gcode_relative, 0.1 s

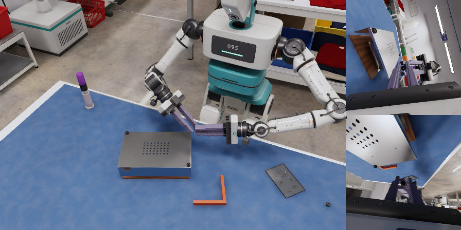R 471 -37 161, 11 78 -61, -99 12 -3, 27. L 478 -8 166, 39 -92 -9, -4 -12 99, 16. Base. Camera 1268 360 1111, -61 -38 -70, -49 87 -5

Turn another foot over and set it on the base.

T1 G91 G1 X0.3 Y0.6 Z-0.2
T2 G91 G1 X0.0 Y0.0 Z0.0 A0.0 B0.0 C0.0 S11.5
